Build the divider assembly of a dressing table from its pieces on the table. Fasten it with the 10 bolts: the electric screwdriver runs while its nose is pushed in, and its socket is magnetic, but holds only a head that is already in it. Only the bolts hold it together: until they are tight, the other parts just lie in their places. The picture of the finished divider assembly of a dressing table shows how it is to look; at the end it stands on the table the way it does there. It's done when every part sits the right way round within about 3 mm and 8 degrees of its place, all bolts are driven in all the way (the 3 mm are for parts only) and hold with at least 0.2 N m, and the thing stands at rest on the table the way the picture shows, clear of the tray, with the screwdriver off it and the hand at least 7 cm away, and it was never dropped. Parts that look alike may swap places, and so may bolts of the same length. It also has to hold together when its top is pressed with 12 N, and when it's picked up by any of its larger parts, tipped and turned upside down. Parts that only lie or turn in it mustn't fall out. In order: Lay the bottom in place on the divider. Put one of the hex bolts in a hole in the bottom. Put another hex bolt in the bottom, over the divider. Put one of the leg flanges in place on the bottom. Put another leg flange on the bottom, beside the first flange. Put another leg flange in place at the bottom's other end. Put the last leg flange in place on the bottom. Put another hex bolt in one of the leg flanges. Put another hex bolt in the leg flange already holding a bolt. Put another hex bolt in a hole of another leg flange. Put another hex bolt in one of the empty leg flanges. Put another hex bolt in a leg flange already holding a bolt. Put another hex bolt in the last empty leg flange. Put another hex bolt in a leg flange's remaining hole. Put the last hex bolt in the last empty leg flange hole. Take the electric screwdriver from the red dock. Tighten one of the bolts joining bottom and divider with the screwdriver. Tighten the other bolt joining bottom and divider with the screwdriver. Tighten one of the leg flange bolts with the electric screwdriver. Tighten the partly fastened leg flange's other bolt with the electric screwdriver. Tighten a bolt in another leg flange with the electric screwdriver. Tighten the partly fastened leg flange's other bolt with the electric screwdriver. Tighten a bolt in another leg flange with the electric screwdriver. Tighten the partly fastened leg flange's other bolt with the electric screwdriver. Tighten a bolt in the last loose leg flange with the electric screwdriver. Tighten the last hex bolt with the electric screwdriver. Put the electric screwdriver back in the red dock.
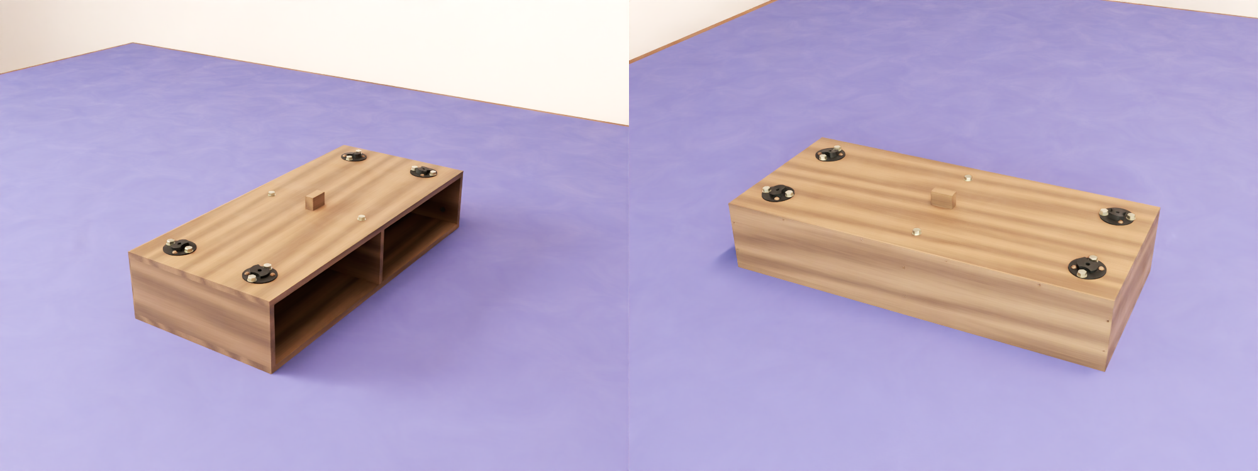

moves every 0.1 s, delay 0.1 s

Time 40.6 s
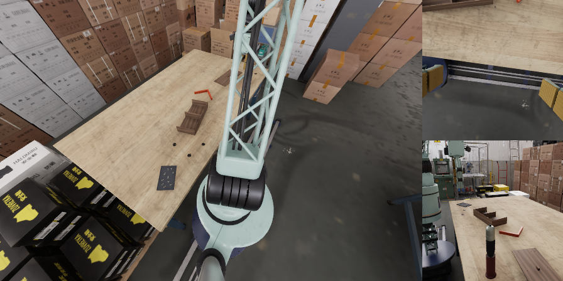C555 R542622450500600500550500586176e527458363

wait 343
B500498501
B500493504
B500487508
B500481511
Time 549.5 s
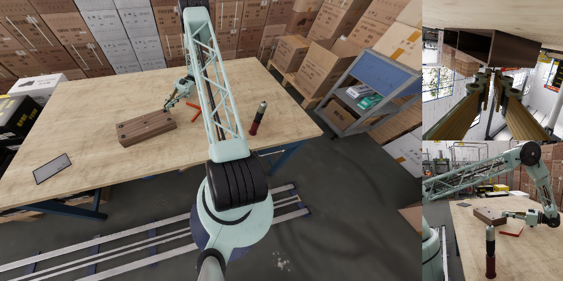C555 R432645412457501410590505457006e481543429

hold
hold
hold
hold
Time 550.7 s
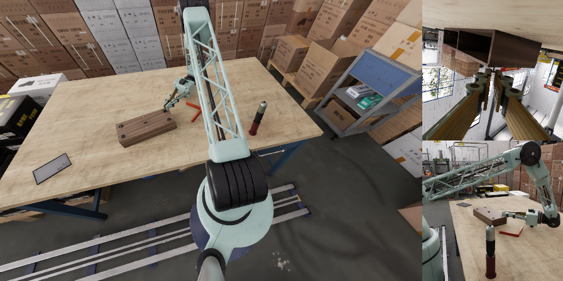C555 R432645412457501410590505457006e481543429

hold
R501502502
hold
hold
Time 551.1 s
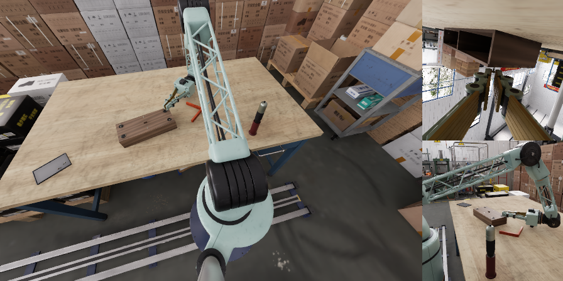C555 R432645412457501410590505457006e481543430

hold
hold
hold
R500500499
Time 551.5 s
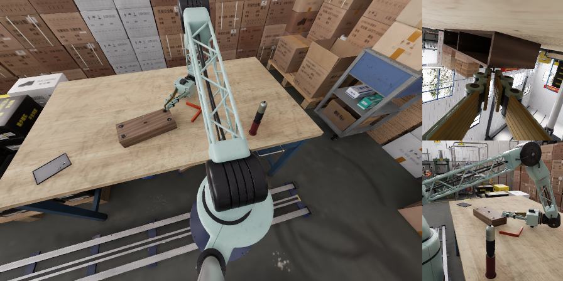C555 R432645412457501410590505457006e481544430

hold
R500500500
hold
R500501501
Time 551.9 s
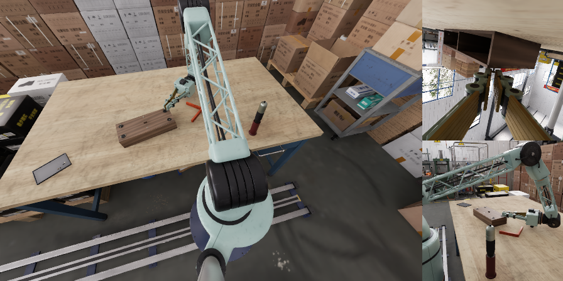C555 R432645412457501410590505457006e481543430

R500502501
R500502500
R499502500
hold
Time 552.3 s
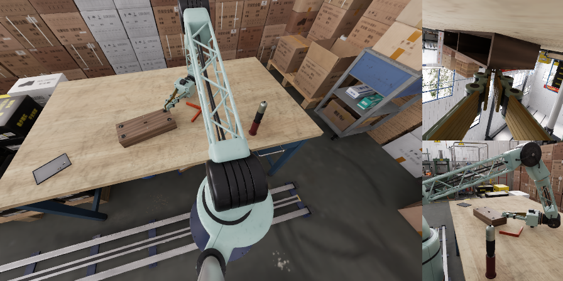C555 R432646412457501410590505457006e481544430

hold
hold
hold
hold
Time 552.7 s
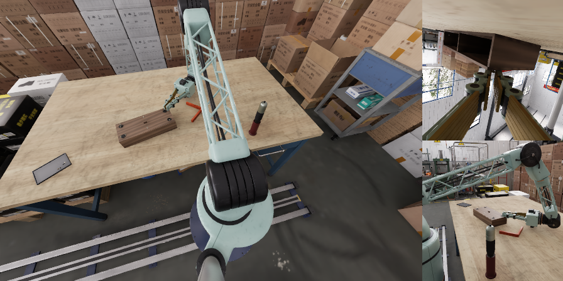C555 R432646412457501410590505457006e481544430

R500500500500500500505
hold
hold
hold
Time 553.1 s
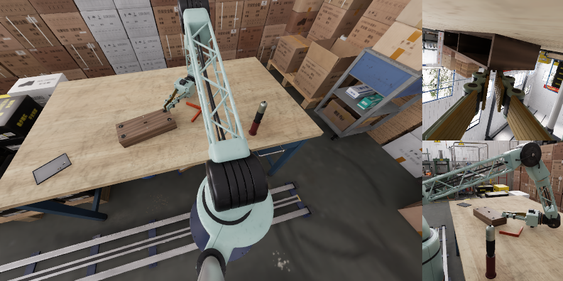C555 R432646412457501410590505457011e481544430

hold
hold
hold
hold
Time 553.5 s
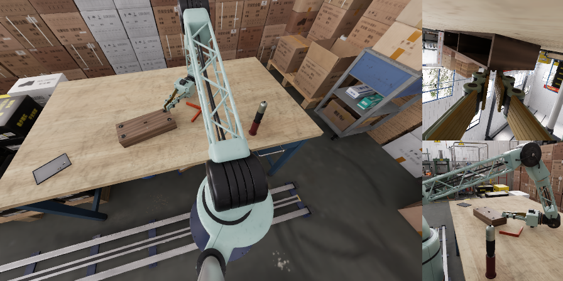C555 R432646412457501410590505457011e481544430

hold
hold
hold
hold
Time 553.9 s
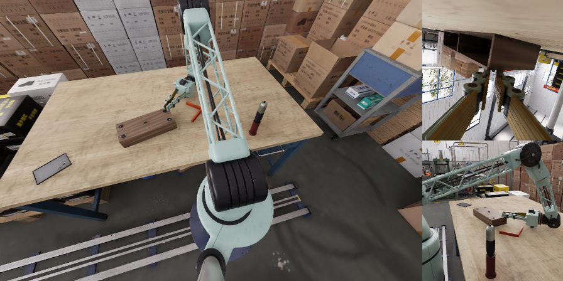C555 R432646412457501410590505457011e481544430

hold
hold
hold
hold
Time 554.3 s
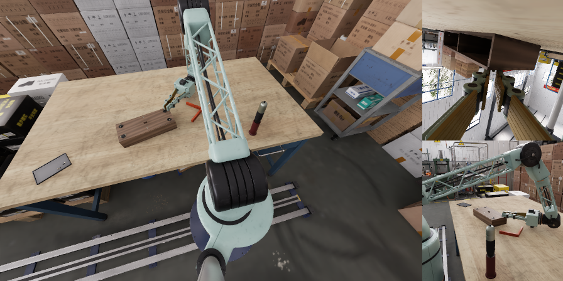C555 R432646412457501410590505457011e481544430

hold
hold
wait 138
R500498500
R500490500
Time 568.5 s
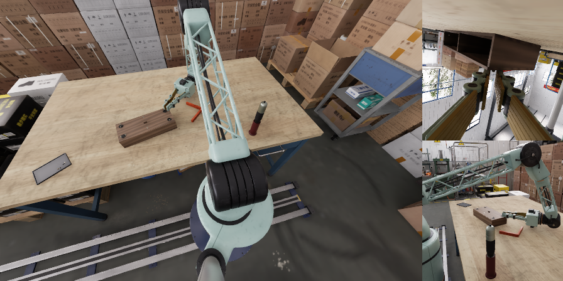C555 R432646412457501410590505457011e481544430

R497483499502499498511
R488482493506498491500
R476484484510496485500
R465486475513493483500
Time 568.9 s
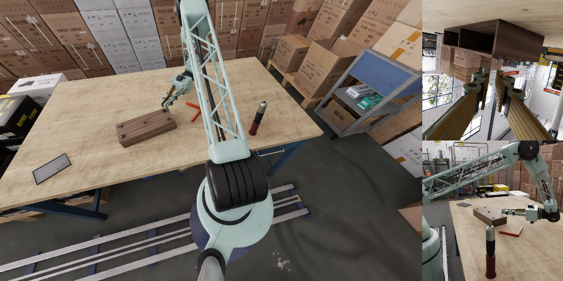C555 R428640410459509409591500458019e479536426

R458490469514492483500
R456493467514492484500
R457495467514493486500
R457497467514493488500
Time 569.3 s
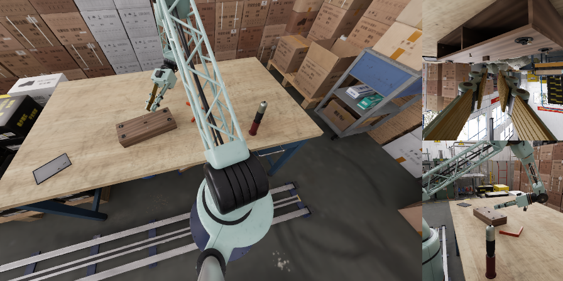C555 R411636397474534410593485467022e462516411

R457498467514494490500
R457499468515494491500
R456498468515495492500
R455500468515495494500
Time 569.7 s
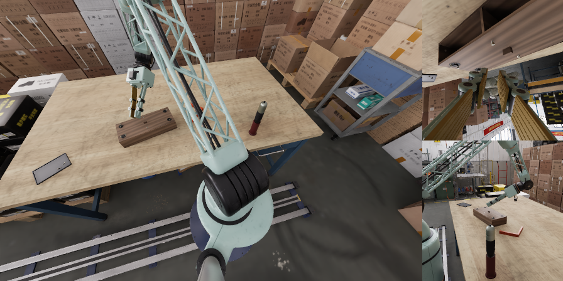C555 R393635383490554417593477473022e445502392

R455501469514496495500
R455501469514497496500
R456501469514497497500
R455501468514498498500
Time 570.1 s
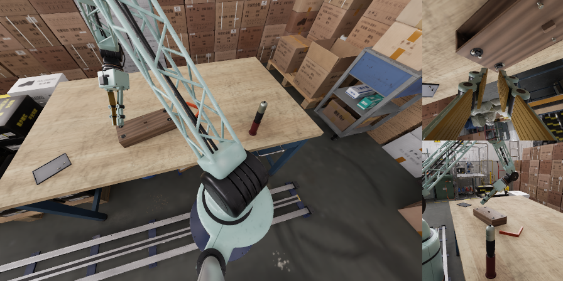C555 R376636372499568427593474475022e430493373

R455502468514499499500
R456502468514499501500
R456503468514499502500
R456505467513500502500
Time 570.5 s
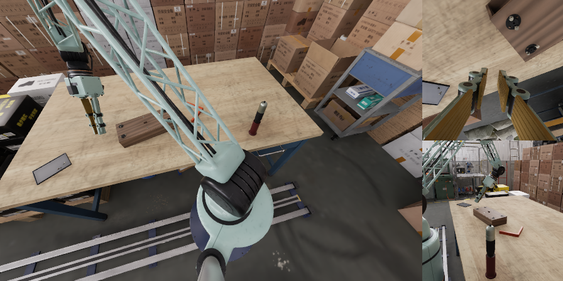C555 R354637357505583444594477474022e420487355

R456506467512501502500
R456507468512501503500
R455509469512501505500
R455510469511502505500
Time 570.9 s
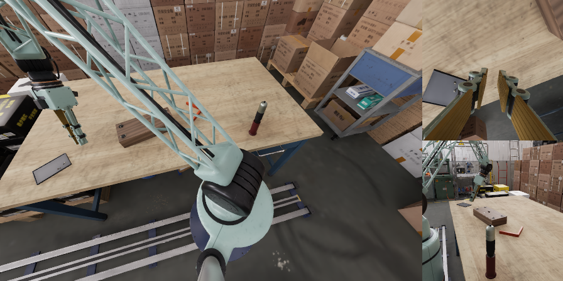C555 R336640343504591459594483471022e411485338

R456511469510503506500
R457514470510504506500
R461517472509505506500
R469520477508505506500
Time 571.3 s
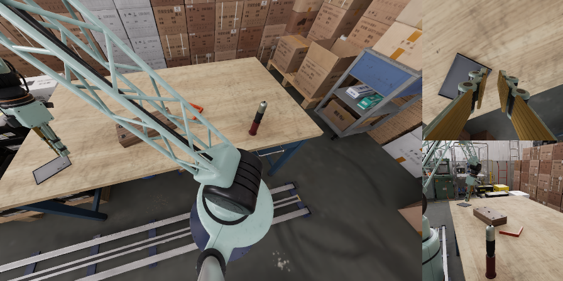C555 R317645329498596473594492465022e403486323

R479519484506505505500
R488517492504504504500
R495514498503503503500
R499508500
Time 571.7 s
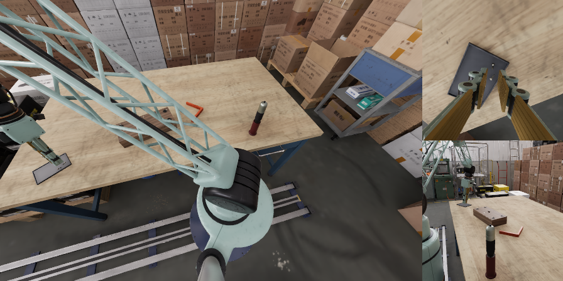C555 R309652323492598481592499460022e398489315

R500501500500501501500
hold
hold
hold
hold
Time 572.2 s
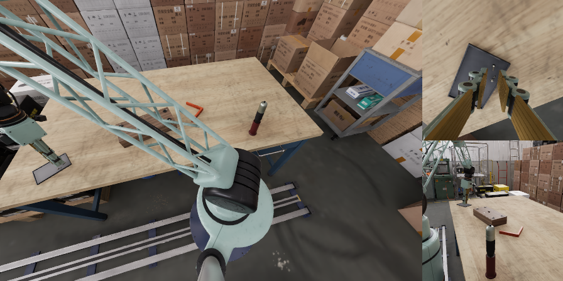C555 R309653323491598482591501459022e397489315

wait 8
R500500500500500500489
R500504500
R500508500500499500500
R500511500
R500510500
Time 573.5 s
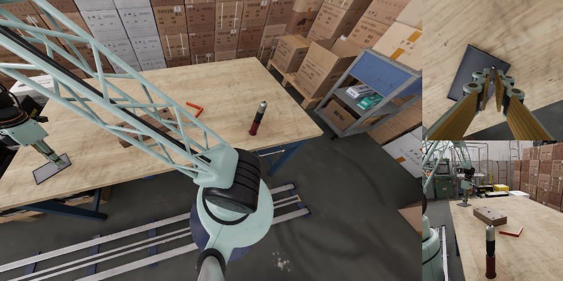C555 R309656323491598481591500460012e397490315

R500508500
R500506500
R501504499
R500503500
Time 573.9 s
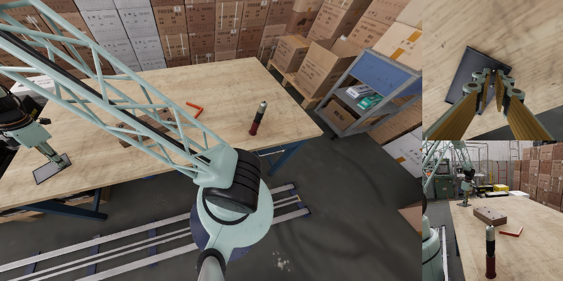C555 R309659323491598481591500460011e395492316

R500502500
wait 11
R500502500500500500494
R500502500500500500494
R500502500500500500494
hold
hold
hold
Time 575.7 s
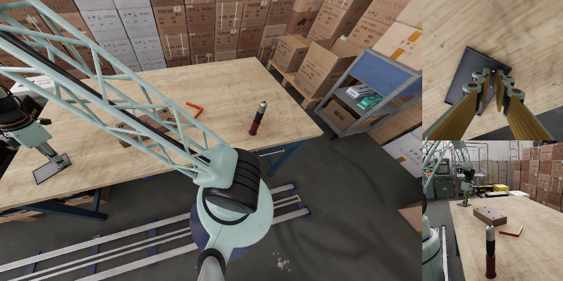C555 R309659323491598482591501459011e395492316

R500502500500500500495
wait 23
R498497500
R496491501
R492490502
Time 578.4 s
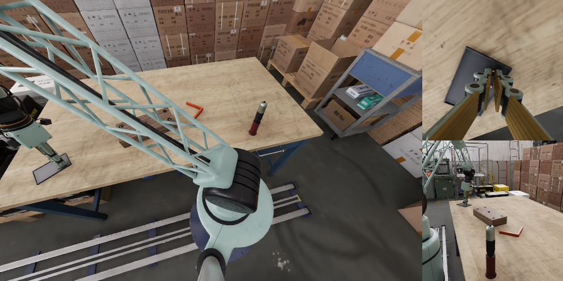C555 R309659323491598482591501459006e395492316

R487496503
R488504503
R494507501
R499506500
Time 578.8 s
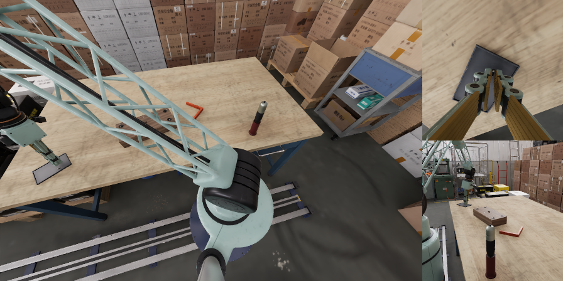C555 R304657324492598482591500460006e394494316

R499505500
R500504500500500501500
hold
hold
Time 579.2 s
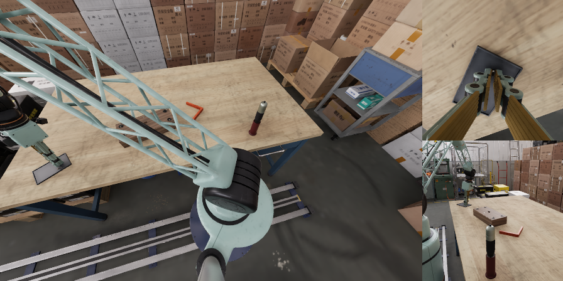C555 R304659324491598481591500459006e393495316

hold
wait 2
R499501500500500500505
hold
hold
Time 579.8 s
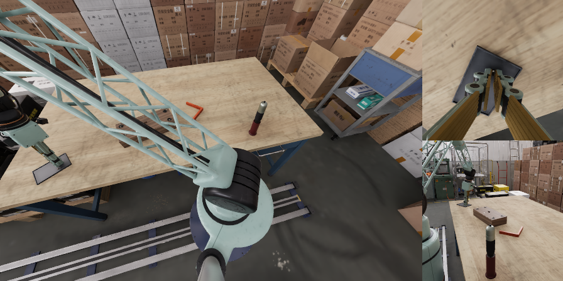C555 R304659324491598482591501460006e393495316

R500501500
hold
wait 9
R500497500500499500511
R500491500500497500500
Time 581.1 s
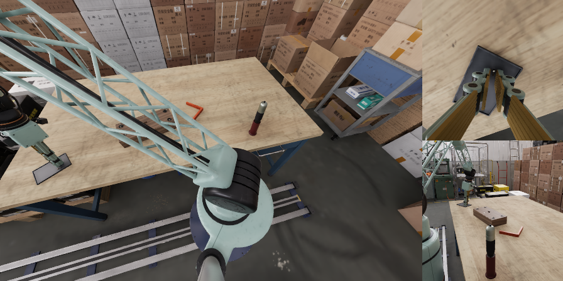C555 R304659324491598482592501460011e393495316

R500486500500489500500
R501487501500478500500
R501492501500470499500
R501494501500466499500
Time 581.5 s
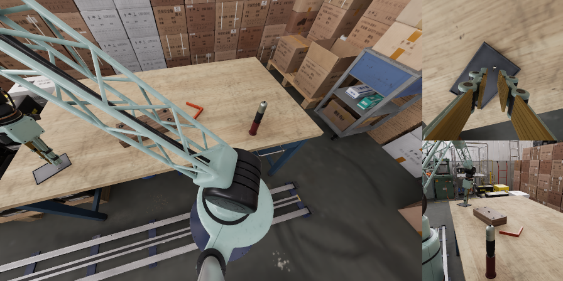C555 R304654325494598481597501476022e393494316

R500495501501464499500
R501496501501464500500
R501498501501464500500
R501497502501464500500
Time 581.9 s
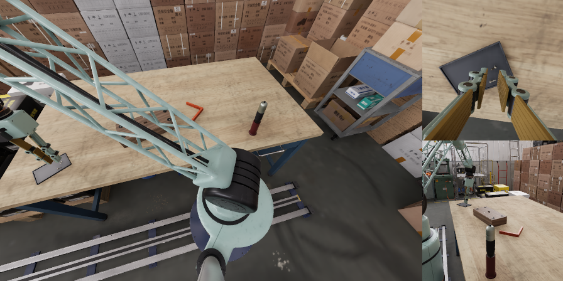C555 R305652325505598482594501533022e390497316

R500497502501465499500
R501498502501465499500
R501499502501464500500
R501499501501464500500
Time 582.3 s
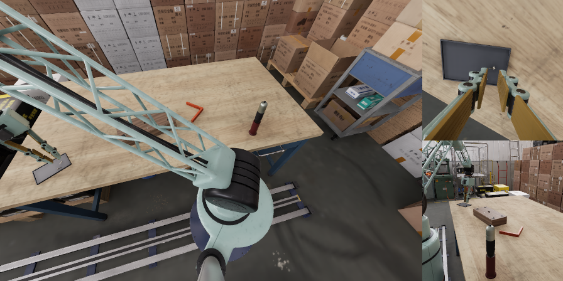C555 R305651326513598487569501572022e387501313

R500499501501465500500
R501500502501465500500
R502500502501464501500
R501501501501464501500
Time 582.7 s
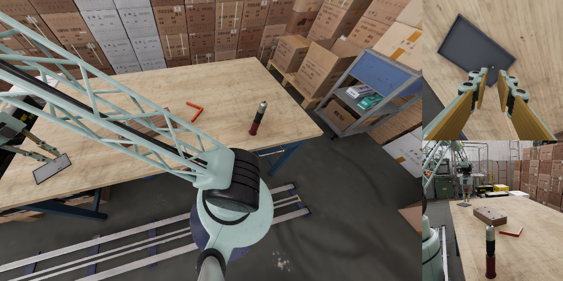C555 R305650328517598496517501599022e385502309

R501501501501464500500
R500502502501465500500
R501502502500465501500
R501502502500464501500
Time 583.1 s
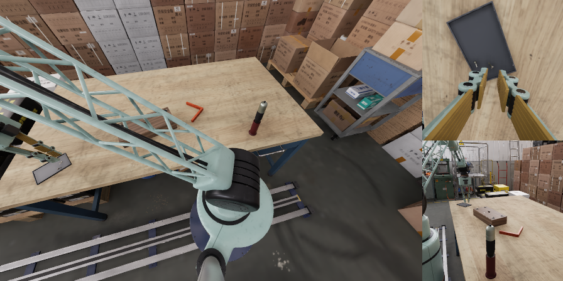C555 R306651328516599505464501593022e386500305

R500502502500464501500
R500503501500466501500
R500503502501470501500
R501504501500475501500
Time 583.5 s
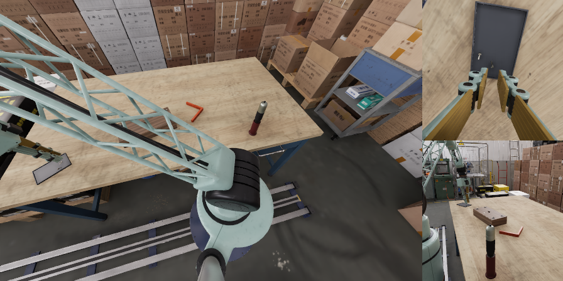C555 R305652329511599511426501568022e388497302

R500504501500481500500
R500504501500487500500
R499502500500493500500
R500500500500497500500
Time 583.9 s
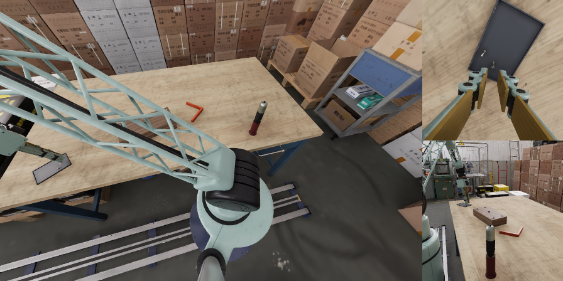C555 R305654329507599514409501541022e389495301

R500500500
hold
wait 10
R500501500500500500489
R500505499
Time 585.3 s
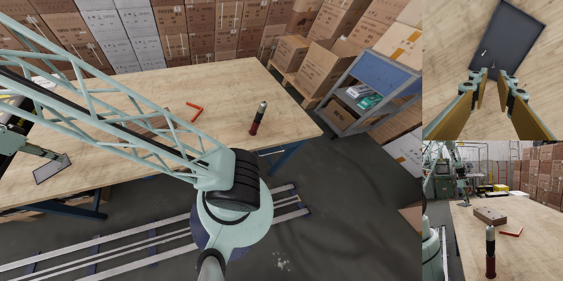C555 R305654329507599514408501540022e389495301

R501509499
R501510499
R500509500
R500507499
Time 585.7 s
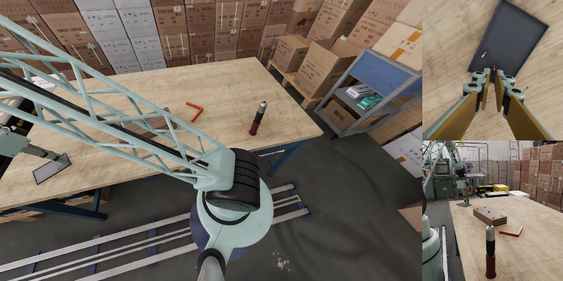C555 R306657329507599514408501540011e388497301

R500506499
R500503499
R500503500
hold
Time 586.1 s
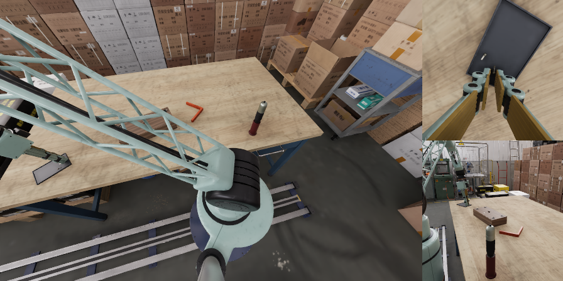C555 R305659329507599514408501540011e387498301

hold
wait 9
R500502500500500500495
R500502500500500500495
R500502500500500500495
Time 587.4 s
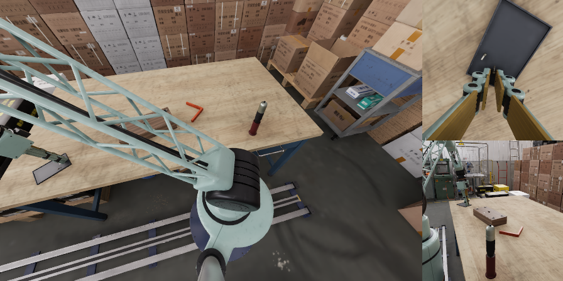C555 R305659329507599514408501540011e387498301

R500502500501500500493
hold
R500502500500500500500
hold
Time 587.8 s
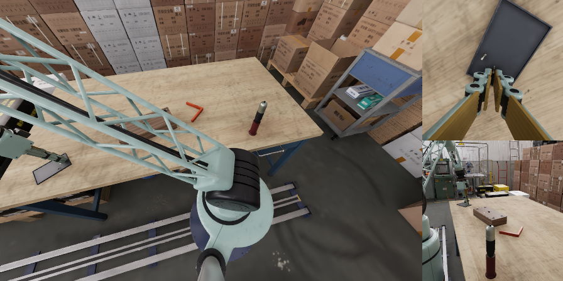C555 R306659329506599515408500540006e387497301

hold
hold
hold
hold
